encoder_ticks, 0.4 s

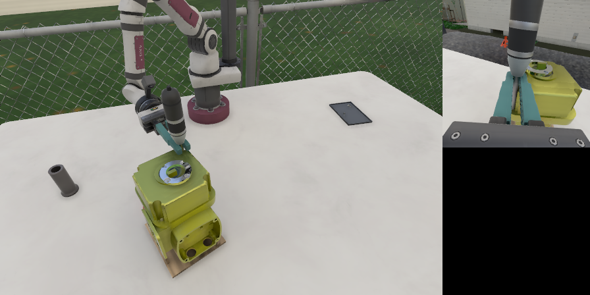R joints 46 39 127 80 91 -12, 437 -130 206, 91 39 -15, 40 -92 -1, 10. Camera 866 -125 561, -74 15 -65, 22 97 -4
2571,2488,3489,2961,3085,1911,10

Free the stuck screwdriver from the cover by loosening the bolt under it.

2582,2507,3436,2883,3099,1935,0
